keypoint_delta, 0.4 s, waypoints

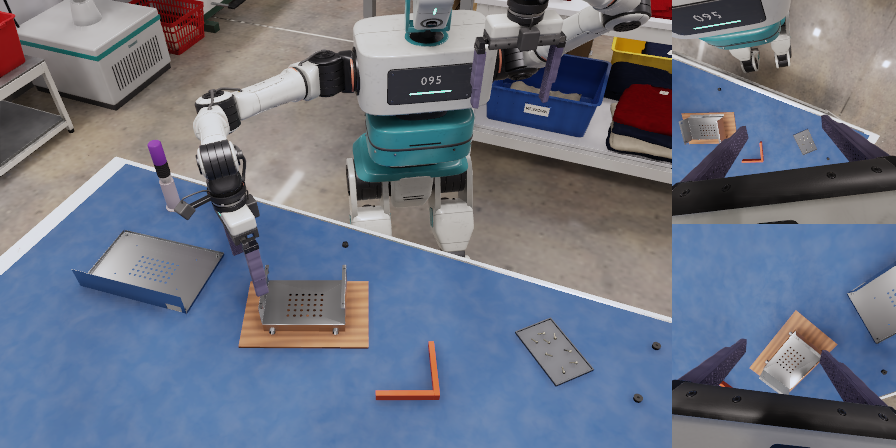R -216 865 769, 6 99 -8, -46 10 88, 128. L 316 643 1003, 0 100 -1, 100 1 9, 128. Base. Camera 1111, -3 70 72, 100 5 0

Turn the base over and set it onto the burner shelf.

R277603564333510516527481545 L500499500500501501500501501 B500500500
